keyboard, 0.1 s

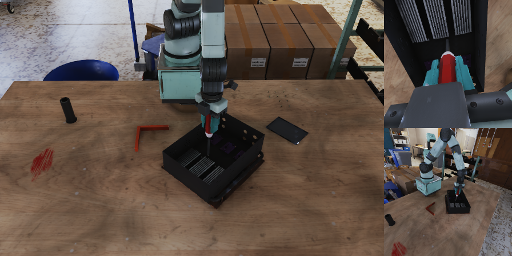R 61 703 778, 0 100 0, -73 0 68, 27. Camera 897, 0 67 74, 100 0 0

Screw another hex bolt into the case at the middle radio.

> f3 x27
